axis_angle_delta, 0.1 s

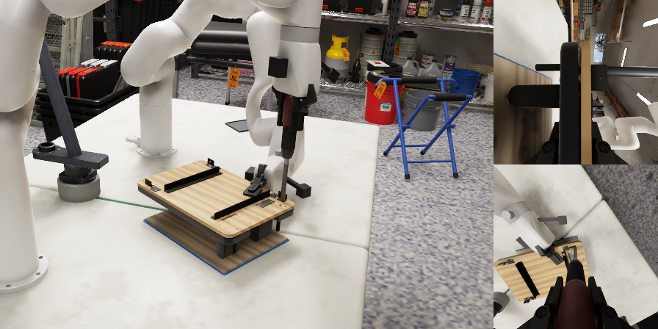R 517 -24 282, 0 -10 -100, 73 -68 7, 34. L 448 -19 83, -14 -99 -2, -1 -1 100, 24. Camera 670 -1010 610, -22 89 -40, 96 26 5

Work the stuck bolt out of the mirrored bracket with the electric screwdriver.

right position: -0.1 0.0 0.0; rotation: 0.47 -0.34 0.82 2.3; gripper: 0.1
left position: -0.4 -0.3 -0.6; rotation: 0.99 0.00 0.13 2.2; gripper: 0.0
